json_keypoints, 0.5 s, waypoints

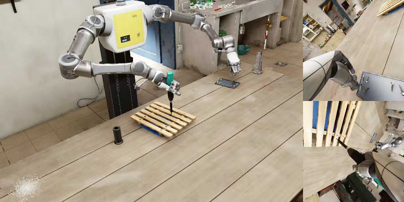R 738 -141 244, 94 19 -29, -31 81 -49, 0, tips 25 82 120, 25 78 92, 6 49 79, -12 46 77. L 590 489 83, 13 7 -99, -86 51 -8, 0, tips 18 -40 122, 19 -62 124, 7 -47 80, -11 -43 71. Base. Camera 1603 -912 876, -71 50 -50, 61 79 -7
{"right": {"points": [625.3, -163.2, 278.4, 741.1, -149.2, 248.7, 734.9, -132.9, 238.9], "thumb": [25.0, 82.2, 120.2], "index": [25.2, 78.1, 92.2], "middle": [5.9, 48.6, 79.0], "ring": [-12.4, 45.9, 76.8]}, "left": {"points": [574.9, 480.7, 202.0, 581.8, 493.8, 82.5, 598.9, 483.7, 84.1], "thumb": [17.9, -39.8, 121.9], "index": [19.0, -62.1, 123.6], "middle": [6.6, -46.9, 79.8], "ring": [-10.9, -43.5, 71.4]}, "base": [0.0, 0.0, 0.000]}

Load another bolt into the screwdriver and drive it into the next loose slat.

{"right": {"points": [625.9, -169.2, 243.8, 741.9, -156.5, 213.9, 735.8, -140.2, 204.1], "thumb": [28.2, 95.9, 109.0], "index": [25.1, 75.1, 89.7], "middle": [5.3, 48.7, 75.3], "ring": [-12.5, 46.5, 73.1]}, "left": {"points": [581.2, 526.1, 161.2, 572.7, 530.8, 41.2, 590.9, 522.3, 41.3], "thumb": [17.9, -39.6, 122.0], "index": [18.9, -61.8, 123.5], "middle": [6.6, -47.2, 80.4], "ring": [-10.9, -43.7, 71.8]}, "base": [0.0, -0.1, 0.000]}
